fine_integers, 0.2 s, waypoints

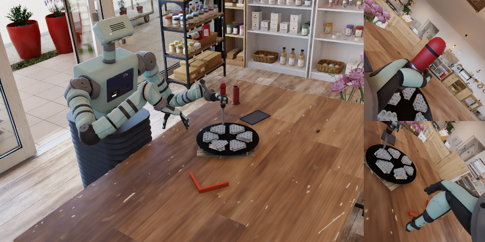R 542 -100 217, 1 0 -100, 82 57 1, 81, tips 13 -11 103, 18 87 105, 3 89 105. L 577 243 191, 64 -77 0, -76 -64 8, 0, tips 29 -53 86, 17 -30 58, 5 -30 57. Base. Camera 1442 -1170 1007, -55 68 -48, 80 60 -7
54173,-9957,21668,14484,27806,41,8060,1305,-1051,10298,1757,8741,10481,312,8909,10525,57718,24271,19128,17105,-7099,16469,0,2927,-5304,8634,1671,-3046,5820,480,-2999,5727,0,0,0

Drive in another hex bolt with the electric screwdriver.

54182,-9964,21663,14484,27807,44,8060,1317,-1058,10296,1762,8876,10398,313,8928,10523,57711,24264,19157,17128,-7112,16457,0,2848,-5571,8507,1758,-3832,4802,380,-3800,4827,20,-19,-1
